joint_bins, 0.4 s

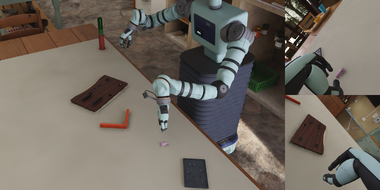R joints 29 55 -6 129 83 -116 80, 471 -287 163, -1 0 -100, 100 0 -1, 5, tips 13 27 105, 13 52 105, 6 36 62. L joints 50 34 -17 77 55 -133 133, 606 353 69, 1 -5 -100, -32 -95 4, 13, tips 14 -21 91, 14 -58 91, 6 -36 63. Torso joints 206. Base. Camera 1173 1196 1003, -39 -70 -59, -88 48 0

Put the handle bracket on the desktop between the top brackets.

128 128 128 128 128 128 128 15 128 128 128 128 128 128 128 128 128 132 129 129 97 114 138 139 43 128 128 128 128 128 128 128 128 128 128 128 128 128
